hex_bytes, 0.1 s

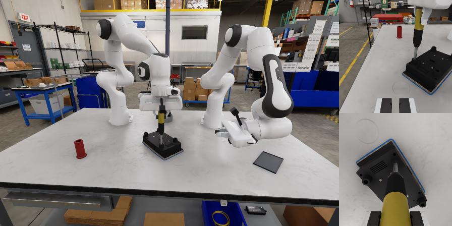R -39 272 706, 0 100 0, -99 0 -11, 30. L 216 311 610, -99 13 6, 6 0 100, 8. Camera 487, 0 34 94, 100 -1 0

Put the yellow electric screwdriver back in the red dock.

8007FF800800800800FDC8228017C2800800800E37
